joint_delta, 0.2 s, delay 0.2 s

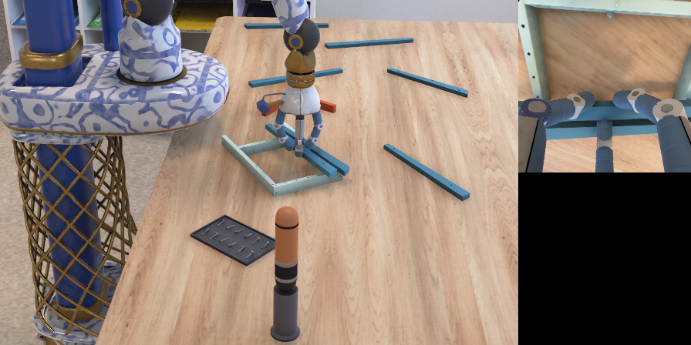R joints 27 33 4 125 -6 23 -112, 401 -144 53, -1 1 -100, -7 100 1, 25, tips 0 -21 146, 17 9 146, -19 11 146. Torso joints 525. Base. Camera 443 -1808 903, -7 87 -48, 100 8 0

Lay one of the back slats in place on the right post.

R497524496499495475504485t500501500i497501499m504498498
